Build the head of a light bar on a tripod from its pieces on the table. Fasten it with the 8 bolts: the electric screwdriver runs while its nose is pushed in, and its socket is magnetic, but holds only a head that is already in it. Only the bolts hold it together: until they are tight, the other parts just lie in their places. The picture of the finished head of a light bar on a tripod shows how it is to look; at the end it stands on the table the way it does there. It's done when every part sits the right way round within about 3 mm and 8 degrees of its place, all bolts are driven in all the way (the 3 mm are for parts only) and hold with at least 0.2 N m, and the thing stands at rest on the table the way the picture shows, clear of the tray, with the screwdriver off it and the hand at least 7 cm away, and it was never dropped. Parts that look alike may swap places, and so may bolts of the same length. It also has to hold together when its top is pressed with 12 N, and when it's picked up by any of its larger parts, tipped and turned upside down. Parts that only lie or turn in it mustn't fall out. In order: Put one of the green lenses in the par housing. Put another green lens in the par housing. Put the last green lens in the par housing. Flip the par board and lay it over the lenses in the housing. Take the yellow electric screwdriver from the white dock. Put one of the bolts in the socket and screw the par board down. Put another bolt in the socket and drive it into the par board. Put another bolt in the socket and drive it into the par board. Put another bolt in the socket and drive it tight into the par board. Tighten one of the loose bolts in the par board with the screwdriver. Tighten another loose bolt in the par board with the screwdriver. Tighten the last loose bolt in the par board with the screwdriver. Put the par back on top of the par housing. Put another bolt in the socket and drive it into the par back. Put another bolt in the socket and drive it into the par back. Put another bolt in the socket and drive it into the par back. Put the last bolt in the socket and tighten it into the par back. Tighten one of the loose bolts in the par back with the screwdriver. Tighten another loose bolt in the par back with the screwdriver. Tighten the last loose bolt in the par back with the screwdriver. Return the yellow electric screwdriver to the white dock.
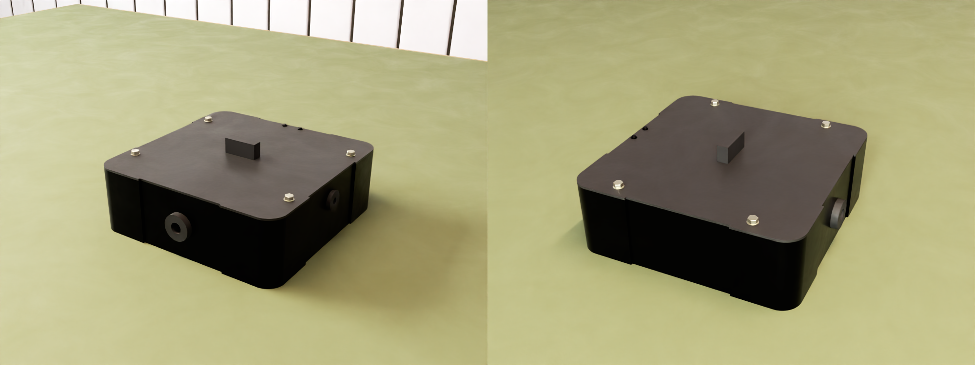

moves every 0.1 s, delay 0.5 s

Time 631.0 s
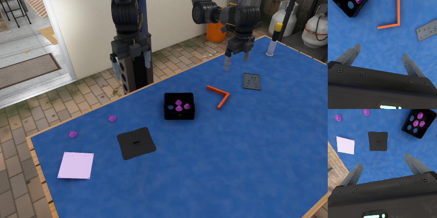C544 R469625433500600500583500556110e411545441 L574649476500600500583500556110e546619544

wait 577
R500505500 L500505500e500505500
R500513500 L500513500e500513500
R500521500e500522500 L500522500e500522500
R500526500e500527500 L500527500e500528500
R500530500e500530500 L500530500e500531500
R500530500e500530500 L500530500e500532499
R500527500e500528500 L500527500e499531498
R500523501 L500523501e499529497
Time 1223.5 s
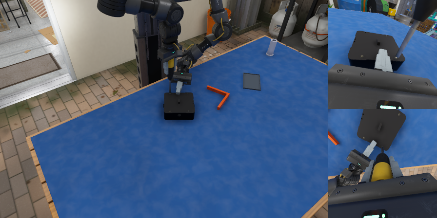C544 R502669494500600500422500437036e453575471 L512702492479520404402499521000e577658576

hold
hold
hold
hold
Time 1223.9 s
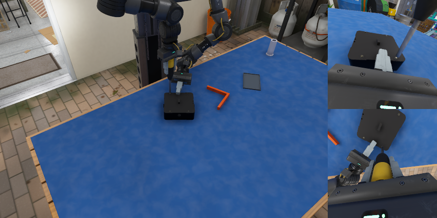C544 R502669494500600500422500437036e453575471 L512702492479520404402499521000e577658576

hold
hold
hold
hold
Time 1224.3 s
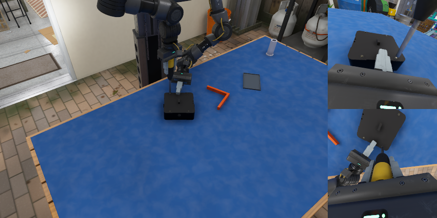C544 R502669494500600500422500437036e453575471 L512702492479520404402499521000e577658576

hold
hold
hold
hold
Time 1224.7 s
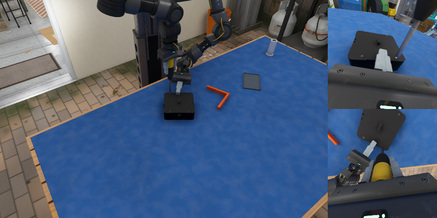C544 R502669494500600500422500437036e453575471 L512702492479520404402499521000e577658576

hold
hold
hold
hold
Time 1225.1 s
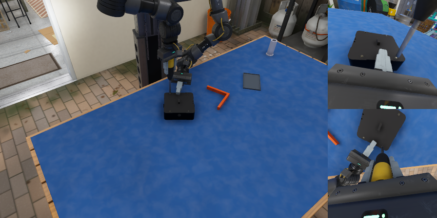C544 R502669494500600500422500437036e453575471 L512702492479520404402499521000e577658576

hold
hold
hold
hold
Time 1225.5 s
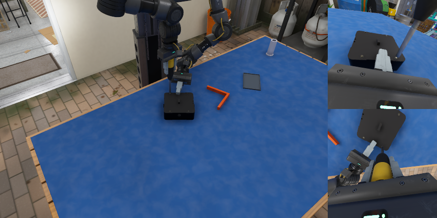C544 R502669494500600500422500437036e453575471 L512702492479520404402499521000e577658576

hold
hold
hold
hold
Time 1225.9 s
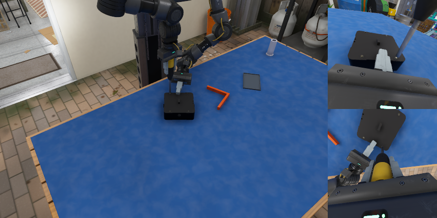C544 R502669494500600500422500437036e453575471 L512702492479520404402499521000e577658576

hold
hold
hold
hold
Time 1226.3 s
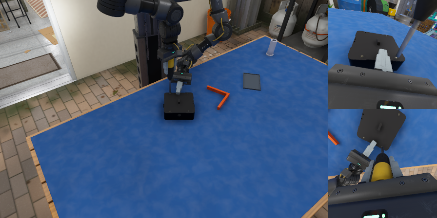C544 R502669494500600500422500437036e453575471 L512702492479520404402499521000e577658576

hold
hold
hold
hold
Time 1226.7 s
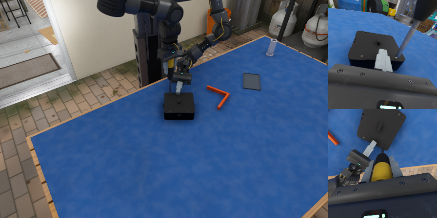C544 R502669494500600500422500437036e453575471 L512702492479520404402499521000e577658576

hold
hold
hold
hold
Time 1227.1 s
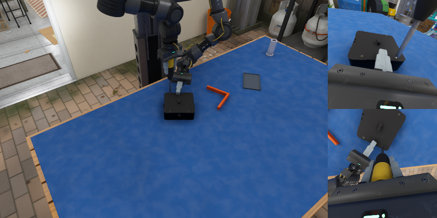C544 R502669494500600500422500437036e453575471 L512702492479520404402499521000e577658576

hold
hold
hold
hold
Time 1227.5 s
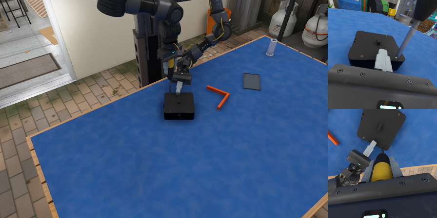C544 R502669494500600500422500437036e453575471 L512702492479520404402499521000e577658576

hold
hold
hold
hold
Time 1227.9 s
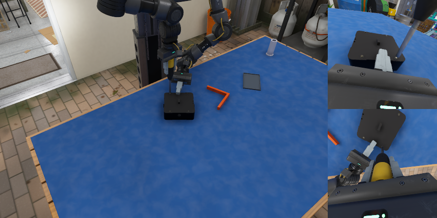C544 R502669494500600500422500437036e453575471 L512702492479520404402499521000e577658576

hold
hold
hold
hold
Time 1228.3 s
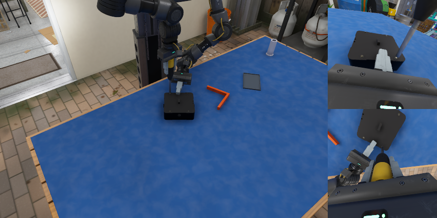C544 R502669494500600500422500437036e453575471 L512702492479520404402499521000e577658576

hold
hold
hold
hold
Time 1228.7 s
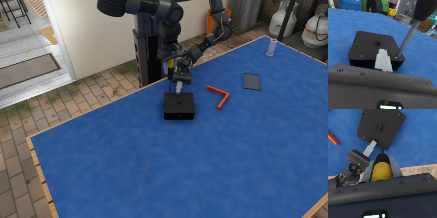C544 R502669494500600500422500437036e453575471 L512702492479520404402499521000e577658576

hold
hold
hold
hold
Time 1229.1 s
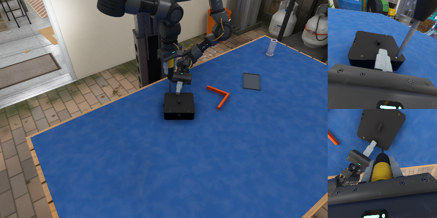C544 R502669494500600500422500437036e453575471 L512702492479520404402499521000e577658576

hold
hold
hold
hold
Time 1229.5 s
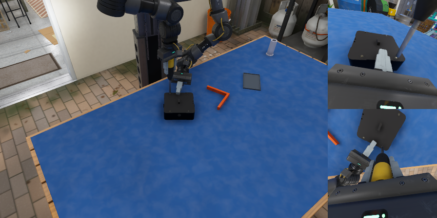C544 R502669494500600500422500437036e453575471 L512702492479520404402499521000e577658576

hold
hold
hold
hold
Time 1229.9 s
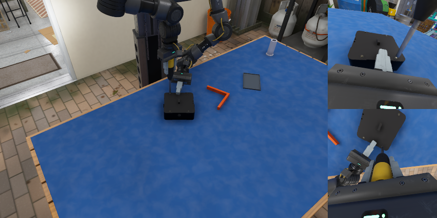C544 R502669494500600500422500437036e453575471 L512702492479520404402499521000e577658576

hold
hold
hold
hold
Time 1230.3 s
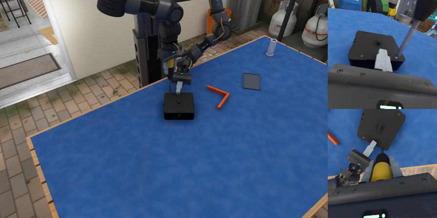C544 R502669494500600500422500437036e453575471 L512702492479520404402499521000e577658576

hold
hold
hold
hold
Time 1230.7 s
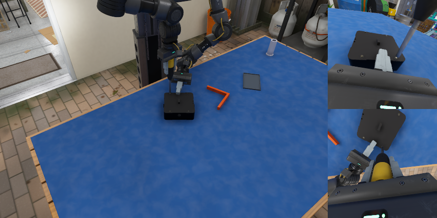C544 R502669494500600500422500437036e453575471 L512702492479520404402499521000e577658576

hold
hold
hold
hold
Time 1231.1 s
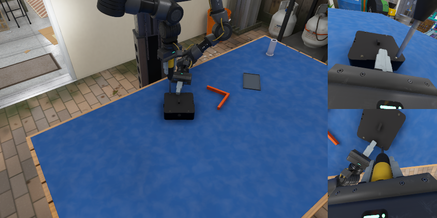C544 R502669494500600500422500437036e453575471 L512702492479520404402499521000e577658576

hold
hold
hold
hold
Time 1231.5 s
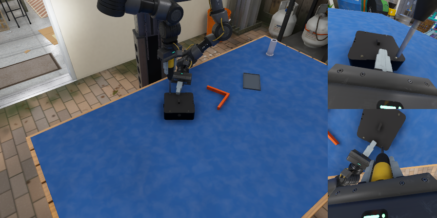C544 R502669494500600500422500437036e453575471 L512702492479520404402499521000e577658576

hold
hold
hold
hold
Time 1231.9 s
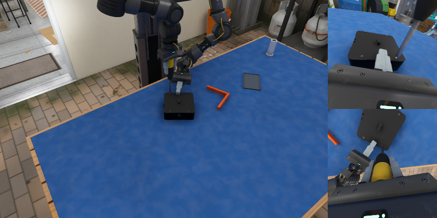C544 R502669494500600500422500437036e453575471 L512702492479520404402499521000e577658576

hold
hold
hold
hold
